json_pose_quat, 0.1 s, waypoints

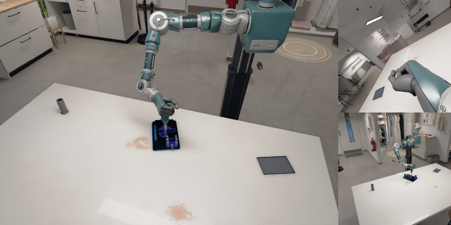R 398 -407 226, 18 97 -18, 98 -19 -4, 0, tips 35 65 102, 21 42 64, 6 37 68, -9 30 67, -20 28 67. Base. Camera 1165 -444 886, -75 -1 -66, -2 100 0
{"arm": {"position": [0.398, -0.407, 0.226], "rotation": [0.419, -0.599, -0.480, -0.485], "gripper": 0.000, "thumb": [0.035, 0.065, 0.102], "index": [0.021, 0.042, 0.064], "middle": [0.006, 0.037, 0.068], "ring": [-0.009, 0.030, 0.067], "little": [-0.020, 0.028, 0.067]}, "base": [0.000, 0.000, 0.000]}

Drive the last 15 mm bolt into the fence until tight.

{"arm": {"position": [0.399, -0.406, 0.225], "rotation": [0.420, -0.599, -0.479, -0.485], "thumb": [0.034, 0.066, 0.101], "middle": [0.005, 0.043, 0.056], "ring": [-0.011, 0.043, 0.051], "little": [-0.022, 0.038, 0.047]}, "base": [0.000, 0.001, 0.000]}
